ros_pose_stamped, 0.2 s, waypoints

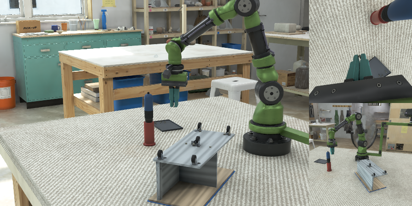R 221 -282 143, 1 -3 -100, 76 -65 3, 6. Camera 1087 1149 540, -46 -85 -23, -88 48 -2
pose: {position: {x: 0.2215, y: -0.2818, z: 0.1426}, orientation: {x: 0.908, y: 0.420, z: -0.004, w: 0.016}}
gripper: {position: 0.0061}

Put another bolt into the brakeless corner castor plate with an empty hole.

pose: {position: {x: 0.2426, y: -0.2360, z: 0.1566}, orientation: {x: 0.882, y: 0.470, z: 0.006, w: 0.024}}
gripper: {position: 0.0001}
